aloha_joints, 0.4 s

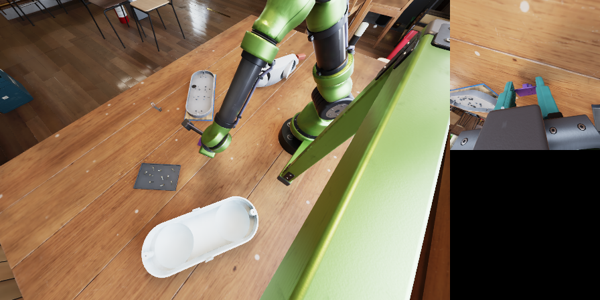R joints -41 31 25 121 -76 57 -104, 258 266 30, 43 -21 -88, -27 90 -35, 36. Camera 21 451 527, 30 -36 -88, -77 -64 0
[-0.717, 0.537, 0.430, 2.116, -1.324, 0.997, -1.823, 0.38]

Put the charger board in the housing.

[-0.693, 0.441, 0.455, 2.092, -1.227, 1.079, -1.884, 0.34]
